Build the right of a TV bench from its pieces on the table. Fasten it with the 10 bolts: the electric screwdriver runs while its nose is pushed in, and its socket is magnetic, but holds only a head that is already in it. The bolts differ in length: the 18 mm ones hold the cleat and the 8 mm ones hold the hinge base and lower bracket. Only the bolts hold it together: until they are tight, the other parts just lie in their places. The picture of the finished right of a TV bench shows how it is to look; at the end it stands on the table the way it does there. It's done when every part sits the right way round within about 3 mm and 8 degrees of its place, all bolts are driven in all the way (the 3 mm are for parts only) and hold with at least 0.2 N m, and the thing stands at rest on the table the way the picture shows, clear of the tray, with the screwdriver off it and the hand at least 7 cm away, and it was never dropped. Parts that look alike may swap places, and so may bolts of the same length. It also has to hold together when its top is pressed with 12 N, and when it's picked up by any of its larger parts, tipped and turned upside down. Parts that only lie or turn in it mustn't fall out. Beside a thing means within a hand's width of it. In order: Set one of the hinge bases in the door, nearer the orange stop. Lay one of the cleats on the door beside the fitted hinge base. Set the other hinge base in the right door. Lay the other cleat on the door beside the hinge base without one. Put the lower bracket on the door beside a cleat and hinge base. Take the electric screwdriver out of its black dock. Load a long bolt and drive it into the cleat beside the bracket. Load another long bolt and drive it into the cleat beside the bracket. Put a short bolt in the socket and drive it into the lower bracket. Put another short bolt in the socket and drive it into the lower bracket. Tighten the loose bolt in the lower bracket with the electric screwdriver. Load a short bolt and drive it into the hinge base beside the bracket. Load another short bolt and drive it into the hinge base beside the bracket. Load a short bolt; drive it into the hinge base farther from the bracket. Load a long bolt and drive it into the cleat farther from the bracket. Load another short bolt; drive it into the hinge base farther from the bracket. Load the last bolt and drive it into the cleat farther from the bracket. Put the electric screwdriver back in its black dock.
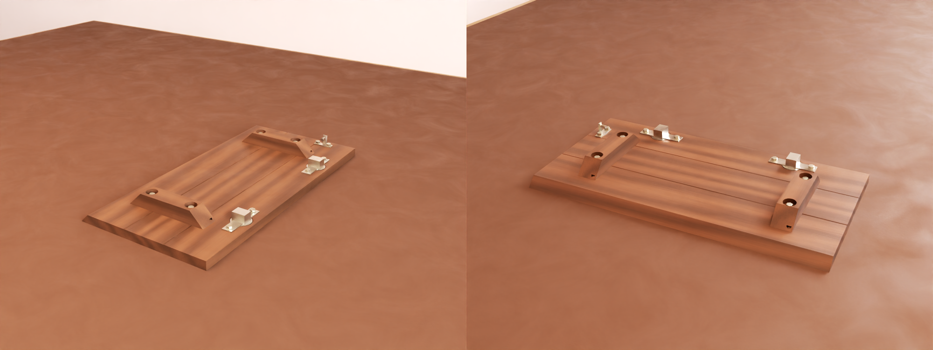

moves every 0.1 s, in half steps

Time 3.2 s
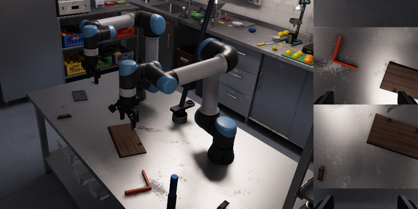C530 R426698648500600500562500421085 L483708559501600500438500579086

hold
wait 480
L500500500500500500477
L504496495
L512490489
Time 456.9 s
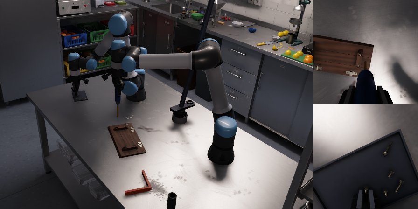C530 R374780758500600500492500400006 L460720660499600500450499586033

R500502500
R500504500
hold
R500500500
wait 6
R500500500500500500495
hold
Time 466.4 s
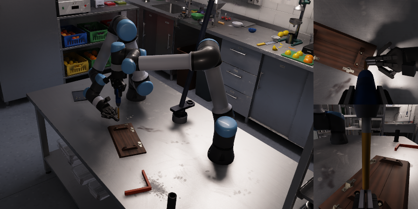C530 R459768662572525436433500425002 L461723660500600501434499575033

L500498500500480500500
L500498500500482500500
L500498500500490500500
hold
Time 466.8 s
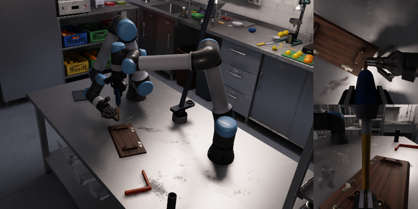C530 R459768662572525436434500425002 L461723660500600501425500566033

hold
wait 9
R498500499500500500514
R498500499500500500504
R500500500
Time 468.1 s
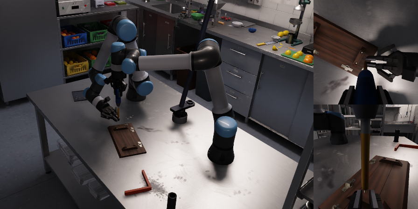C530 R458768662572525436434500425009 L461723660500600501425500566033

L500500500
hold
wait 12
R499500502 L503498500
R491498508 L508500497
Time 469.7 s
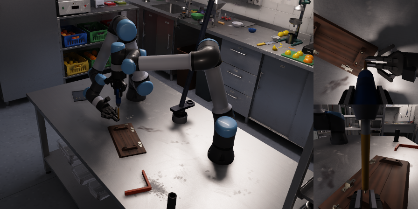C530 R458768662572525436433500425010 L461723660500600501425500566033

R487498512502500504500 L518504492
R488504511508500509500 L533510486
R492512506514500515500 L544514482
R499520502518500518500 L552518479
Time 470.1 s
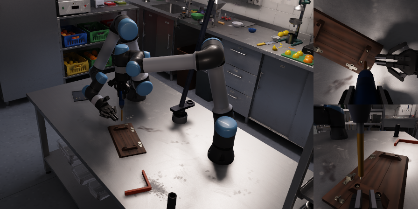C530 R456769664571533437434500425010 L467725657500600501425499566033

R504524495520500523500 L558520476
R507526492520500523500 L558520476
R505524494517502517500 L554522477
R503520497509502511500 L547526479
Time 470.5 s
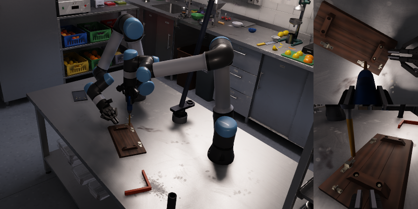C530 R457775663565551443434500425010 L480730652500600501425499566033

R503514500 L534526485
R503508500 L519524493
L506518500
L500508500
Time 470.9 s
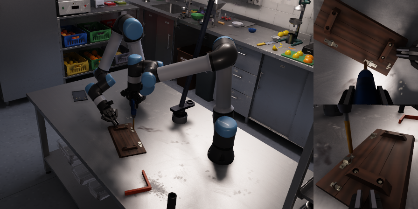C530 R457777663563553443433500425010 L485736650500600501425499566033

hold
hold
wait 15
L502498501499500502500
hold
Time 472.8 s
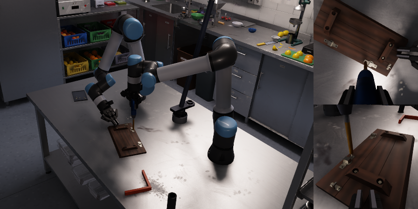C530 R457777663563553443433500425010 L485736650500600501425500566033

hold
L500500500
hold
L500502500
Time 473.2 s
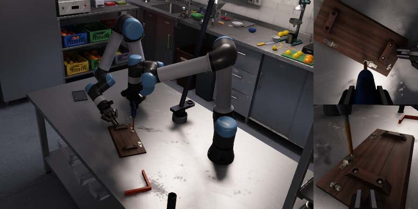C530 R457777663563553443433500425010 L485736650500600500425499566033

hold
L500502500
hold
L500502500
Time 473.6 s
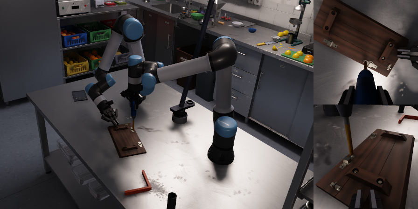C530 R457777663563553443433500425010 L485737650499600500425499566033

hold
L500502500
hold
L500502500
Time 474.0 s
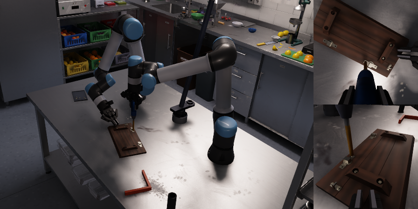C530 R457777663563553443433500425010 L485738650499600500425499566033

hold
L500500500
L500500500
L500502500
L500498500
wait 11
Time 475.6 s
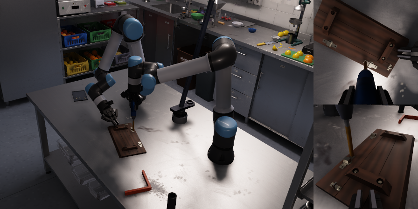C530 R457777663563553443433500425010 L485738650500600500425499566033

R500502500 L500502500
R500504500 L500508500
R500506500 L500512500
R500506500
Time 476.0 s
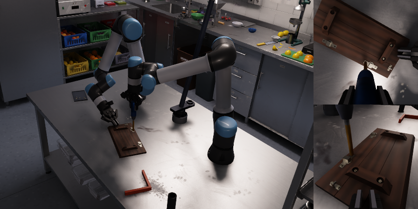C530 R457777663563553443433500425010 L485739650500600500425500566033

R500508500
R500508500
R500508500 L500508500
hold
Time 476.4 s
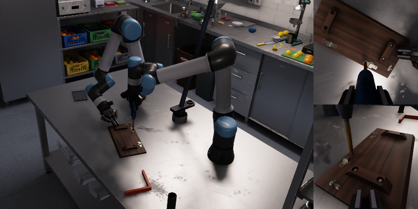C530 R457778663564552443433500425010 L485739650500600500425500566033

R500506500 L500508500
hold
L500510500
hold
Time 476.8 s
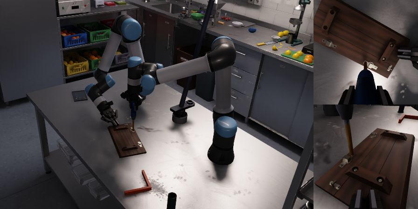C530 R457778663564552443433500425010 L485739650500600500425500566033

hold
hold
hold
hold
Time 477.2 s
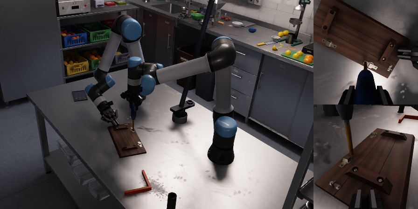C530 R457778663564552443433500425010 L485739650500600500425500566033

hold
hold
R500504500 L503510500
hold
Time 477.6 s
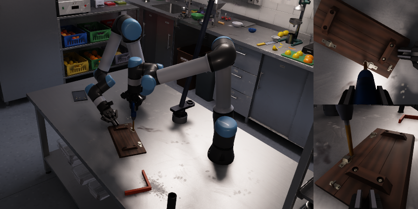C530 R457778663564552443433500425010 L485739650499600500425499566033

R500506500 L500508500
hold
L500508500
hold
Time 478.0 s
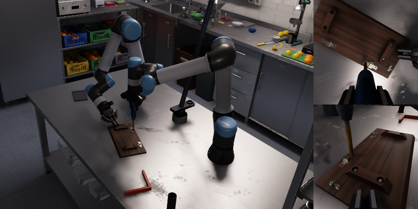C530 R457778663564552443433500425010 L485740650500600500425500566033

hold
L500508500
L500510500
hold
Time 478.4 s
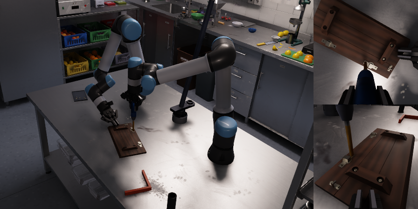C530 R457778663564552443433500425010 L485740650500600500425500566033

hold
hold
hold
hold
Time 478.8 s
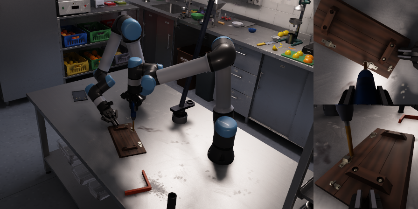C530 R457778663564552443433500425010 L485740650500600500425500566033

hold
hold
hold
hold
